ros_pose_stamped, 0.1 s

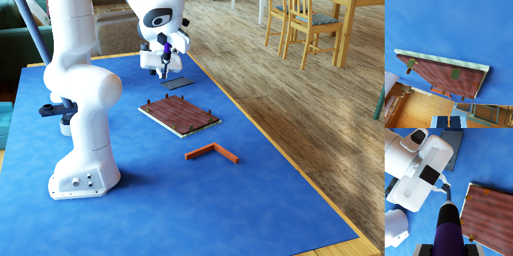R 419 88 276, 1 50 -87, 54 -73 -42, 31. L 416 204 99, -9 -73 -68, 94 17 -30, 2. Camera 60 -1442 758, 25 84 -49, 96 -29 -2
right_pose: {position: {x: 0.4194, y: 0.0881, z: 0.2761}, orientation: {x: -0.927, y: -0.270, z: -0.076, w: 0.248}}
right_gripper: {position: 0.0314}
left_pose: {position: {x: 0.4156, y: 0.2041, z: 0.0986}, orientation: {x: 0.543, y: 0.739, z: -0.348, w: 0.197}}
left_gripper: {position: 0.0019}

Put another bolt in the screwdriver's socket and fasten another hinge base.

right_pose: {position: {x: 0.4195, y: 0.0881, z: 0.2770}, orientation: {x: -0.927, y: -0.270, z: -0.077, w: 0.250}}
right_gripper: {position: 0.0004}
left_pose: {position: {x: 0.4155, y: 0.2024, z: 0.1016}, orientation: {x: 0.542, y: 0.740, z: -0.349, w: 0.194}}
left_gripper: {position: 0.0000}
